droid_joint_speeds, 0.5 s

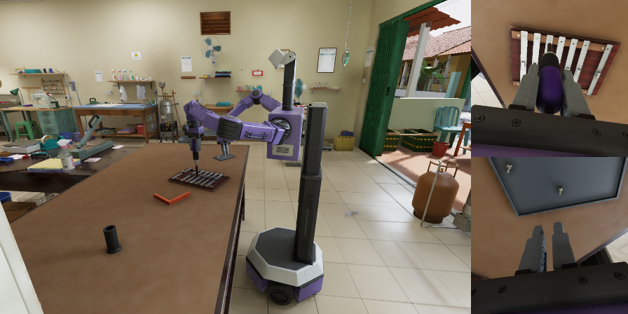R joints 122 28 31 93 123 67 44, 494 -192 55, -20 15 -97, -57 -82 -1, 14. L joints 112 60 79 103 -38 -117 -19, 494 275 225, 0 -2 -100, 98 -19 1, 31. Torso joints 679. Base. Camera -65 1325 581, 29 -90 -33, -95 -30 0

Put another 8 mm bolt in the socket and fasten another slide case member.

[-0.09, 0.06, -0.01, -0.06, 0.04, -0.02, 0.02, 0.85, 0.00, 0.00, 0.00, 0.00, 0.00, 0.00, 0.00, 1.00, 0.000, 0.000, 0.000, 0.000]
